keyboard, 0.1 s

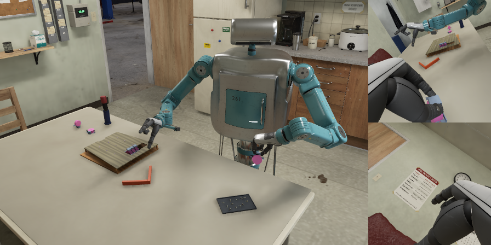R -186 643 1201, -36 48 -80, -20 -88 -43, 72, tips 15 -13 123, 15 105 124, 6 44 74. L 291 684 1132, -12 93 34, 97 18 -18, 5, tips 16 -32 124, 16 -59 125, 6 -45 63. Base. Camera 899, -1 43 90, 100 3 0

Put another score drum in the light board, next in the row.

L> a9 f12 s2 i3 q2 l1 x5
